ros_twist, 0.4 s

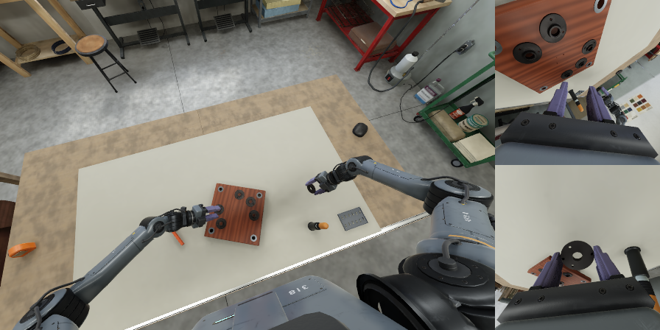R 307 -424 124, 0 45 -89, -86 -45 -23, 60. L 336 108 169, 1 -78 -63, 63 -49 61, 37. Base. Camera 213 -17 1022, 35 -11 -93, -30 -95 0

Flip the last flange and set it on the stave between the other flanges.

right_twist: {linear: {x: 0.040, y: 0.224, z: 0.064}, angular: {x: 0.57, y: 0.12, z: -0.18}}
right_gripper: {position: 0.055}
left_twist: {linear: {x: 0.056, y: -0.004, z: 0.108}, angular: {x: -1.08, y: -0.32, z: -0.16}}
left_gripper: {position: 0.037}
cmd_vel: {linear: {x: 0.000, y: 0.000}, angular: {z: 0.000}}
